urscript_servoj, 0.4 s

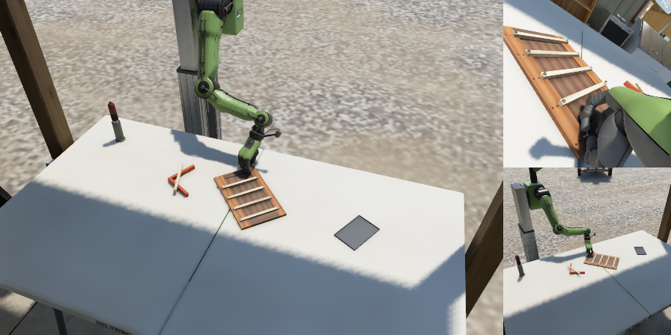R joints 2 36 76 -91 106, 358 -529 13, 0 -1 -100, -37 -93 1, 0, tips 10 38 105, 26 54 107, 6 44 76, -10 41 68. Torso joints 763. Base. Camera 821 -1827 1197, -25 72 -65, 95 33 -1
servoj([0.0411, 0.6256, 1.3333, -1.5913, 1.8499])
rq_move(255)
set_thumb([0.010, 0.038, 0.105])
set_index([0.026, 0.054, 0.107])
set_middle([0.006, 0.044, 0.076])
set_ring([-0.010, 0.041, 0.068])
set_torso([0.763])
set_base([0.000, 0.000, 0.0000])

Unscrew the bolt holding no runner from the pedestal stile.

servoj([0.0413, 0.6261, 1.3324, -1.5905, 1.8496])
rq_move(246)
set_thumb([0.018, 0.033, 0.105])
set_index([0.018, 0.059, 0.107])
set_ring([-0.010, 0.041, 0.067])
set_base([0.000, 0.000, 0.0003])
